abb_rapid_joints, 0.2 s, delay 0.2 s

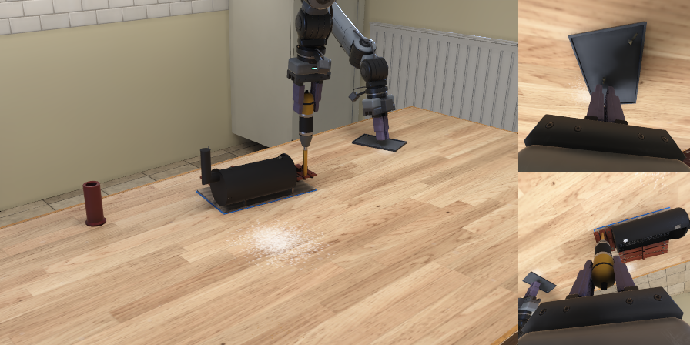R joints 82 29 -125 98 -54 -5 -9, 390 -169 229, -11 3 -99, -24 -97 0, 35. L joints -23 11 -8 86 -8 -47 16, 294 259 32, 26 -1 -97, 5 100 0, 8. Torso joints 665. Base. Camera 1435 -1183 647, -71 59 -38, 64 77 -1
T_ROB_R: MoveAbsJ [82.1,29.1,-124.6,97.6,-53.6,-4.9,-9.0], vmax, fine, tool0;
T_ROB_R: g_MoveTo 35.5;
T_ROB_L: MoveAbsJ [-22.8,11.3,-7.7,86.5,-7.6,-47.2,16.0], vmax, fine, tool0;
T_ROB_L: g_MoveTo 8.3;
Set_torso [665.4];
Set_base [0.0,0.0,0.0];

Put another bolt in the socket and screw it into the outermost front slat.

T_ROB_R: MoveAbsJ [82.1,29.2,-124.6,97.9,-53.5,-5.2,-9.0], vmax, fine, tool0;
T_ROB_R: g_MoveTo 0.0;
T_ROB_L: MoveAbsJ [-22.5,11.2,-8.0,85.6,-7.3,-46.7,15.9], vmax, fine, tool0;
T_ROB_L: g_MoveTo 9.4;
Set_base [0.0,0.1,0.0];
